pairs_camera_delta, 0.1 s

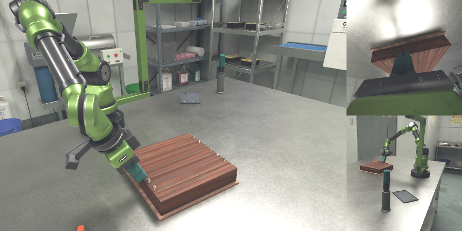R -84 140 592, 38 69 62, -51 -40 76, 6. Camera 432, -2 -91 -41

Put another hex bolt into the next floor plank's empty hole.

position x=+0 y=+0 z=+0 grip=+15
